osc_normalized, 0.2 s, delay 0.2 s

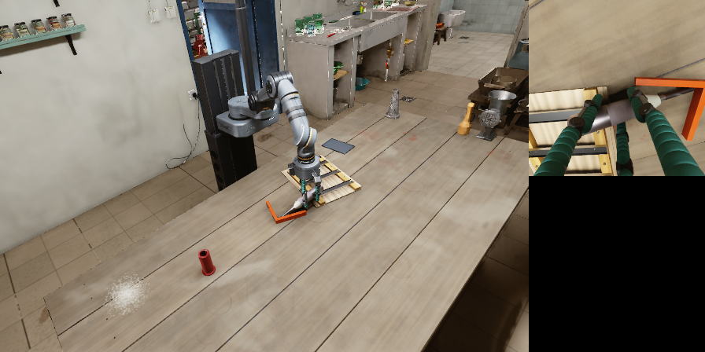R 626 -141 803, 1 4 -100, 33 -94 -4, 52. Base. Camera 1296 -894 1657, -64 51 -58, 67 73 -10

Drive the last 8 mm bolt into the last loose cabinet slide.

[-0.051, 0.022, 0.049, 0.079, -0.014, 0.093, 0.81, 0.000, 0.000, 0.000]
